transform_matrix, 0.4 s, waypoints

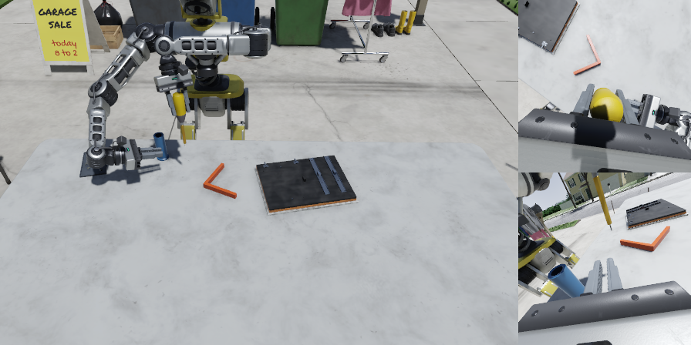R 472 -138 101, -41 89 -22, 91 39 -11, 10. L 468 -37 276, 33 17 -93, 47 -88 0, 37. Base. Camera 1570 227 978, -75 0 -66, -1 100 0
right matrix: 0.007 0.913 -0.409 0.472 0.245 0.395 0.886 -0.138 0.970 -0.106 -0.220 0.101; gripper: 0.010
left matrix: 0.820 0.468 0.329 0.468 0.436 -0.884 0.170 -0.037 0.370 0.004 -0.929 0.276; gripper: 0.037
base: 0.000 0.000 0.000

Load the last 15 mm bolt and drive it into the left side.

right matrix: 0.358 0.863 -0.356 0.455 0.628 0.060 0.776 -0.190 0.691 -0.501 -0.521 0.099
left matrix: 0.773 0.552 0.313 0.477 0.512 -0.834 0.208 0.060 0.375 0.000 -0.927 0.293; gripper: 0.027
